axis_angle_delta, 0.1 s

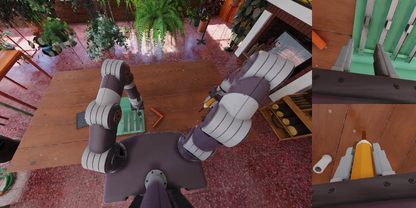R 318 -406 1010, -1 17 -99, 85 52 8, 35. L 394 84 843, 0 0 -100, -1 100 0, 41. Base. Camera 9 -10 1616, 49 -6 -87, -12 -99 0

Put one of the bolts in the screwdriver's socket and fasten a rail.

right position: 3.3 4.4 -0.1; rotation: 0.53 -0.24 0.82 11.0; gripper: 2.5
left position: 0.0 0.0 0.0; rotation: -0.82 -0.55 -0.18 0.1
base: 0.0 0.0 0.0
